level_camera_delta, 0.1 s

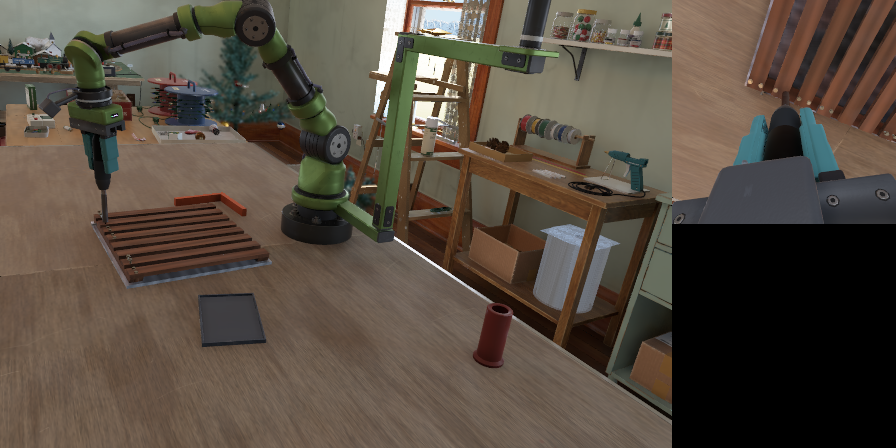R -436 323 1057, 5 99 11, 91 0 -41, 31. Camera 476, 4 36 93, 99 -11 0

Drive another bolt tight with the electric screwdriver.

R501505501500500500469
